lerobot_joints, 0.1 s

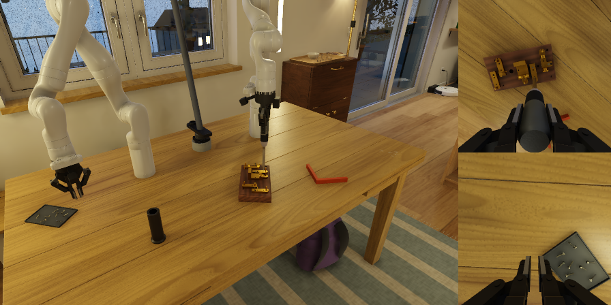R joints -66 21 -1 128 -1 31 69, 195 -613 100, 1 1 -100, 5 -100 -1, 10. L joints 49 22 17 92 -6 67 110, 418 60 244, 1 0 -100, -63 78 0, 31. Camera 1186 -616 687, -73 49 -48, 57 82 -3
{"right_j1.pos": -66.3, "right_j2.pos": 21.3, "right_j3.pos": -0.9, "right_j4.pos": 127.6, "right_j5.pos": -0.6, "right_j6.pos": 31.3, "right_j7.pos": 68.8, "right_grip.pos": 12, "left_j1.pos": 49.3, "left_j2.pos": 22.1, "left_j3.pos": 17.2, "left_j4.pos": 91.6, "left_j5.pos": -6.4, "left_j6.pos": 66.9, "left_j7.pos": 110.1, "left_grip.pos": 36}

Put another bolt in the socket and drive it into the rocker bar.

{"right_j1.pos": -65.5, "right_j2.pos": 22.2, "right_j3.pos": 3.0, "right_j4.pos": 126.9, "right_j5.pos": -3.5, "right_j6.pos": 31.1, "right_j7.pos": 60.0, "right_grip.pos": 12, "left_j1.pos": 49.3, "left_j2.pos": 22.1, "left_j3.pos": 17.2, "left_j4.pos": 91.5, "left_j5.pos": -6.4, "left_j6.pos": 67.1, "left_j7.pos": 110.1, "left_grip.pos": 0}
